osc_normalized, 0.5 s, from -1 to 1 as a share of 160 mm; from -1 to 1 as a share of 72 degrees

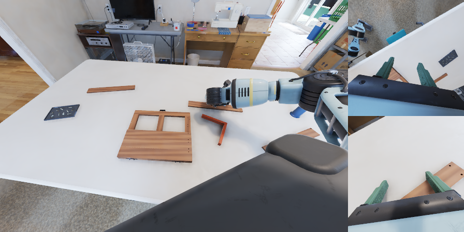R 589 -476 781, 42 -64 -65, -83 -56 1, 101. L 414 310 1004, 21 0 -98, 92 34 19, 62. Base. Head -22 50. Camera 202 -29 1254, 59 -24 -77, -38 -93 0

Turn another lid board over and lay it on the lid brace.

[-0.029, 0.042, 0.126, 0.000, 0.000, 0.000, -0.83, 0.000, 0.000, 0.000, 0.000, 0.000, 0.000, -0.13, 0.000, 0.000, 0.000, 0.000, 0.000]
